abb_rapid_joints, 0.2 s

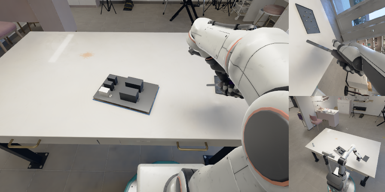R joints 5 -6 116 -78 114 38, 357 -171 139, -52 -3 -85, 10 -100 -2, 0, tips 92 135 113, 30 54 109, 8 48 86, -16 50 87, -40 54 72. Torso joints 290. Base. Head 0 50. Camera 17 156 592, 64 0 -77, 0 -100 0
MoveAbsJ [4.6,-6.4,115.9,-78.3,114.2,37.5], vmax, fine, tool0;
g_MoveTo 0.0;
Set_thumb [92.2,135.5,112.9];
Set_index [30.2,53.6,108.6];
Set_middle [7.8,47.7,85.6];
Set_ring [-16.3,50.3,87.4];
Set_little [-40.2,54.3,71.7];
Set_torso [289.9];
Set_base [0.0,0.0,0.0];
Set_head [0.0,50.1];

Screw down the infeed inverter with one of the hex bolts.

MoveAbsJ [10.4,-6.4,116.8,-67.8,106.6,48.0], vmax, fine, tool0;
Set_thumb [91.1,135.6,113.5];
Set_index [30.3,53.7,104.6];
Set_middle [6.9,49.1,82.3];
Set_ring [-16.5,52.0,84.5];
Set_little [-40.2,54.7,71.6];
